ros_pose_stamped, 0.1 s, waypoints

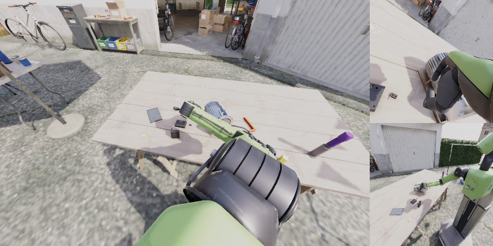R 414 -523 124, -2 -17 -99, 17 -97 16, 10, tips 17 29 106, 18 65 107, 6 43 74, -10 41 66. Base. Head -48 50. Camera 101 -57 719, 43 -48 -76, -74 -67 0
pose: {position: {x: 0.4144, y: -0.5233, z: 0.1240}, orientation: {x: 0.993, y: 0.085, z: -0.016, w: 0.082}}
gripper: {position: 0.0099}
thumb: {thumb_x: 0.0172, thumb_y: 0.0292, thumb_z: 0.1065}
index: {index_x: 0.0175, index_y: 0.0648, index_z: 0.1075}
middle: {middle_x: 0.0063, middle_y: 0.0434, middle_z: 0.0739}
ring: {ring_x: -0.0103, ring_y: 0.0407, ring_z: 0.0657}
base: {forward: 0.0000, left: 0.0000, turn_left: 0.000}
head: {pan: -0.838, tilt: 0.871}

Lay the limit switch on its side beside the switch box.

pose: {position: {x: 0.4151, y: -0.5229, z: 0.1018}, orientation: {x: 0.993, y: 0.081, z: -0.017, w: 0.084}}
gripper: {position: 0.0100}
thumb: {thumb_x: 0.0171, thumb_y: 0.0291, thumb_z: 0.1065}
index: {index_x: 0.0172, index_y: 0.0649, index_z: 0.1075}
middle: {middle_x: 0.0062, middle_y: 0.0434, middle_z: 0.0740}
ring: {ring_x: -0.0103, ring_y: 0.0407, ring_z: 0.0658}
base: {forward: 0.0010, left: 0.0000, turn_left: 0.000}
head: {pan: -0.822, tilt: 0.878}
